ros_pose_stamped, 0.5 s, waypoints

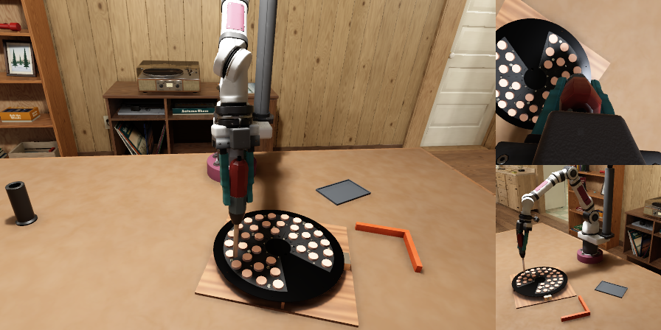R 457 -43 195, 26 3 -97, 14 -99 1, 32. Camera 951 -117 520, -88 16 -46, 16 99 4
pose: {position: {x: 0.4569, y: -0.0434, z: 0.1949}, orientation: {x: -0.989, y: -0.070, z: -0.131, w: 0.007}}
gripper: {position: 0.0321}

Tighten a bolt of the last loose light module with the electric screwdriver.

pose: {position: {x: 0.4506, y: -0.0520, z: 0.1883}, orientation: {x: -0.989, y: -0.070, z: -0.131, w: 0.007}}
gripper: {position: 0.0198}
